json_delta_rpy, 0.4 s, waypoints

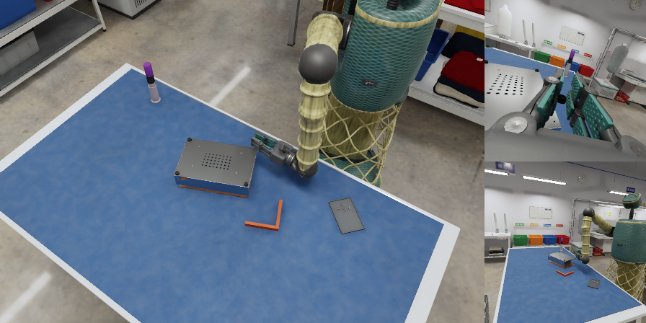R 508 -373 923, -26 -97 4, -97 26 0, 15. Base. Camera 1462 -102 2132, -56 -20 -81, -32 95 -1

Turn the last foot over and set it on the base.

{"arm": {"position": {"x": -1.3, "y": -0.2, "z": -35.6}, "rotation": {"roll": 0.1, "pitch": 0.0, "yaw": 0.1}, "grip": 0.09}}
